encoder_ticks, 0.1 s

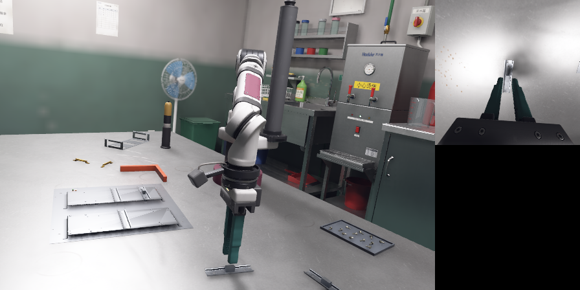R joints -51 64 55 -20 71 -132, 343 421 42, 0 0 -100, -29 -96 0, 20. Camera 711 862 376, -57 -79 -22, -82 56 10
1467,2777,2671,1819,2861,550,20

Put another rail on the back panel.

1464,2787,2679,1827,2839,553,20
